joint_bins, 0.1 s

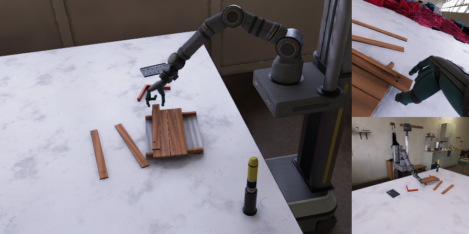R joints 32 60 22 78 47 17 -52, 640 -66 806, 7 42 -90, 99 -13 2, 33, tips 13 8 105, 13 70 105, 6 37 63. Torso joints 533. Base. Camera 727 1394 1802, -10 -80 -59, -98 17 -6

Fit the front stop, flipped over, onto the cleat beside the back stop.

128 128 128 128 128 128 128 104 128 128 128 128 128 128 128 128 128 128 128 128 128
